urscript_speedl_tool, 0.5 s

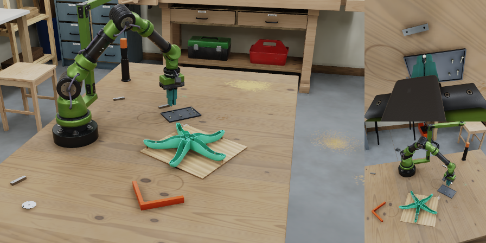R -50 763 1768, -2 100 4, 88 0 47, 6. Camera 809, 0 44 90, 100 1 0

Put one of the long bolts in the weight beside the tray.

speedl(in_tool([0.052, 0.011, 0.004, 0.01, 0.69, -0.06]), a=5)
rq_move(254)
